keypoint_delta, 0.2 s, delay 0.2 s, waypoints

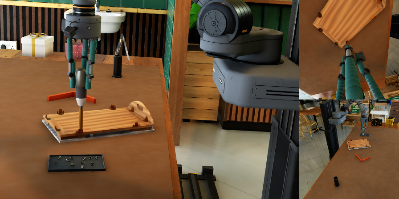R -180 350 1345, -1 100 -1, 90 2 43, 37. Base. Camera 528, 2 28 96, 100 -6 0

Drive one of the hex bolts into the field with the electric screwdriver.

R500506501517501508487500494 B500500500
